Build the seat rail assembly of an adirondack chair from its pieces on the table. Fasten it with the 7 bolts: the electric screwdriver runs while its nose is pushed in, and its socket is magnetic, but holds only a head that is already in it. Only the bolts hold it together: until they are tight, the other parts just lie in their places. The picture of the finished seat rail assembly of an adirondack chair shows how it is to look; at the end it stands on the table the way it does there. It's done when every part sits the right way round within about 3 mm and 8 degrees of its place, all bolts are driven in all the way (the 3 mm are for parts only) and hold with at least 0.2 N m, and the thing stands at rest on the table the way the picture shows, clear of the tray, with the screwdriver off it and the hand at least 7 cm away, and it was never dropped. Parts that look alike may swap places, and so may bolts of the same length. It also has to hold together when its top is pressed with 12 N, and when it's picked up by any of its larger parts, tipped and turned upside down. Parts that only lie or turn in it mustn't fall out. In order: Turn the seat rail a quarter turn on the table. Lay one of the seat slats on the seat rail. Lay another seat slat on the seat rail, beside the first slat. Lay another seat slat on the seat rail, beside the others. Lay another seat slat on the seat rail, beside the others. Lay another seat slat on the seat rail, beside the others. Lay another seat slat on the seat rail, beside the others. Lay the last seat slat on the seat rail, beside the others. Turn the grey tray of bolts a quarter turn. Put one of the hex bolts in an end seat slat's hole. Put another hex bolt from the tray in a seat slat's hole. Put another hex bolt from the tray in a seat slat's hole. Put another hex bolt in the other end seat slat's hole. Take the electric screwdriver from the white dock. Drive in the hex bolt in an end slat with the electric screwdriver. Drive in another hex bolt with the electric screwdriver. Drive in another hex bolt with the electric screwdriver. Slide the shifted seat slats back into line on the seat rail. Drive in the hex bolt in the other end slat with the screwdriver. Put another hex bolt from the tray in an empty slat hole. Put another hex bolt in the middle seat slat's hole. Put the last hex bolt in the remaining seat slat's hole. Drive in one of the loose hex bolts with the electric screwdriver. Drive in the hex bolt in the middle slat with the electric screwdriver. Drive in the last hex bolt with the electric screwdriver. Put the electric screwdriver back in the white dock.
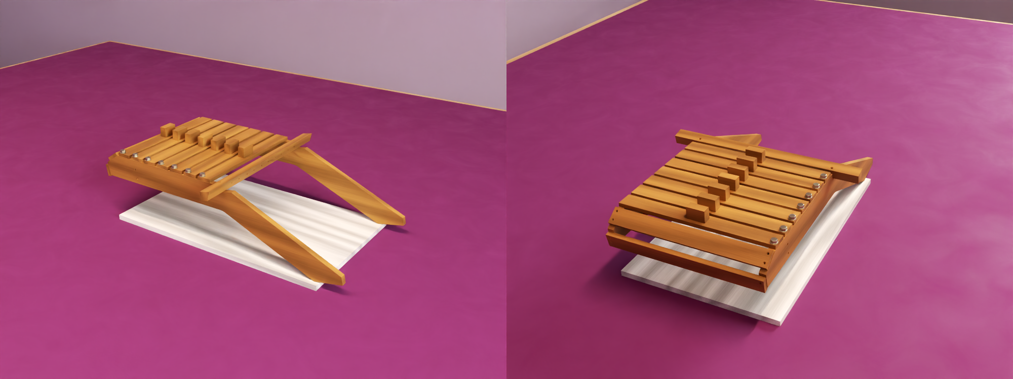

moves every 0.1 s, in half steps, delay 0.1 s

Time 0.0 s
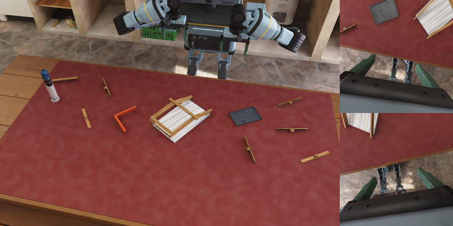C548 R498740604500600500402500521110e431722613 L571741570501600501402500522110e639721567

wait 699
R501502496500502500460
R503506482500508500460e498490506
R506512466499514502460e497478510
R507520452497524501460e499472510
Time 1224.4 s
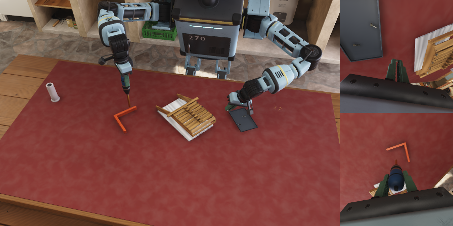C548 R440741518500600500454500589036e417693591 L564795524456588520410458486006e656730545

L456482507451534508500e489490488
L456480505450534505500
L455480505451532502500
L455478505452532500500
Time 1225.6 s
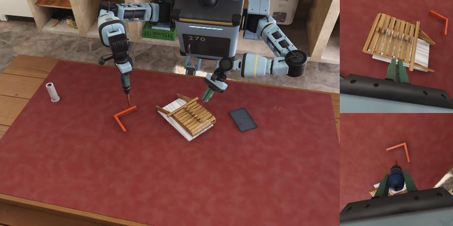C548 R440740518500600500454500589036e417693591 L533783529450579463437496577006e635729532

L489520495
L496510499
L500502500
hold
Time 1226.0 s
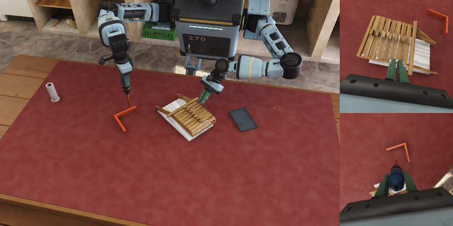C548 R440741518500600500454500589036e417693591 L530787528450578461438499579006e631731531

hold
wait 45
L497502501498502499500
L494506500
L494508500499502497500
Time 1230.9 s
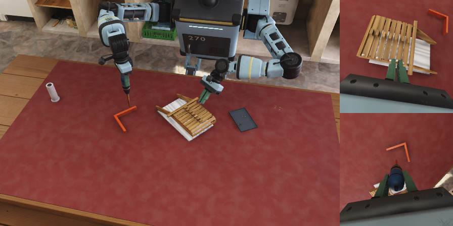C548 R440740518500600500454500589036e417693591 L530787528450578461438500579006e631731531

L496508501
L499506502
L499504502
L499502502
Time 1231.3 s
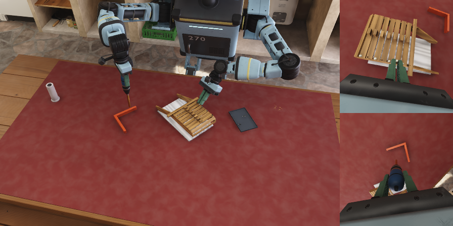C548 R440740518500600500454500589036e417693591 L529788528451578461439501579006e629732531

L499502502
L500502500
L499500497
hold
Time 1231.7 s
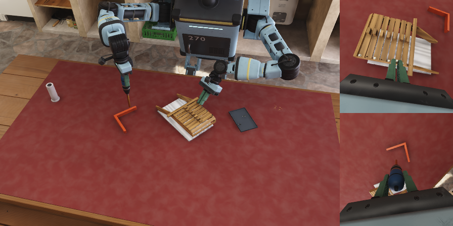C548 R440740518500600500454500589036e417693591 L529789528451578461439501579006e629732531

L501498496
L504500499
hold
L501500503
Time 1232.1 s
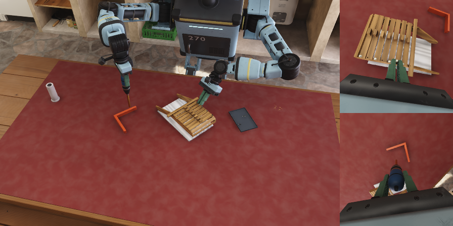C548 R440740518500600500454500589036e417693591 L529789528451578461439501579006e629732531

L499498504
hold
L498500499
L499500497
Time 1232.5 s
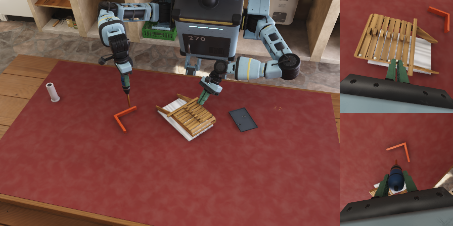C548 R440740518500600500454500589036e417693591 L529789528451578461439501579006e629732531

L501502496
hold
L504502501
hold
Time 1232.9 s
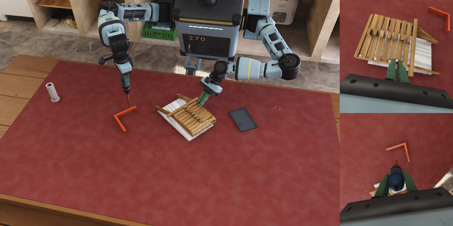C548 R440740518500600500454500589036e417693591 L529789528451578461439501579006e629732531

L499500504
hold
L498502499
hold
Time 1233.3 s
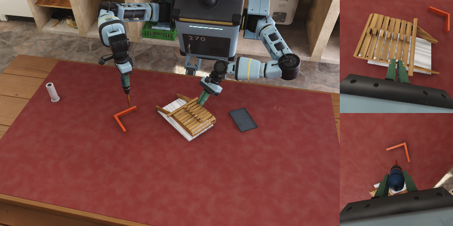C548 R440740518500600500454500589036e417693591 L529789528451578461439501579006e629732531

hold
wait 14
L502500501
L503502503
hold
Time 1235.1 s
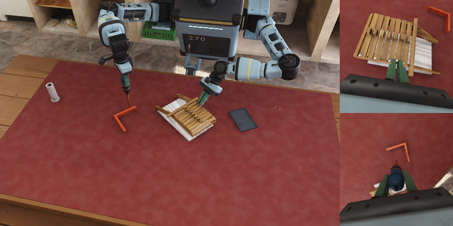C548 R440740518500600500454500589036e417693591 L529789528451578461439501579006e629732531

L502504501
L500504500
L499504502
hold
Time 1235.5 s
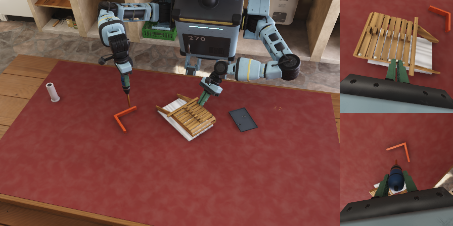C548 R440740518500600500454500589036e417693591 L529790528451578461439501579006e630733531

L501502503
hold
L500502500
L501502498
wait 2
L503502499
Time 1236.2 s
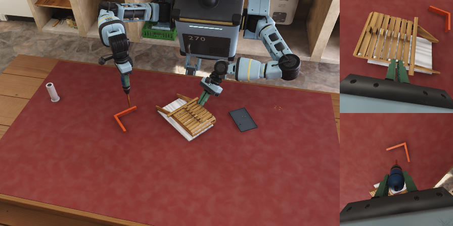C548 R440740518500600500454500589036e417693591 L529790529451578461439501579006e630733531

hold
L500502500500500500500
hold
L497502501
L496502499
